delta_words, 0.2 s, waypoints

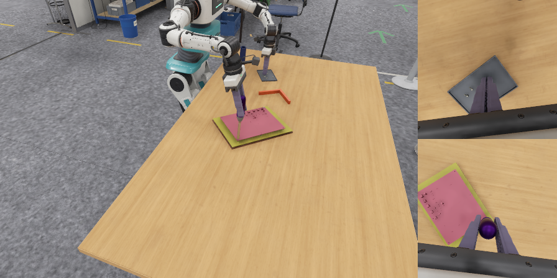R 134 604 894, 25 97 -8, -34 0 -94, 32. L 355 768 1569, 0 100 0, 42 0 91, 2. Base. Camera 783, 0 64 76, 100 0 0

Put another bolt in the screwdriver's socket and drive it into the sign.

R left 1 up 1 ccw 1 close 32 L left 1 down 1 tipaway 0 open 1 B500500500
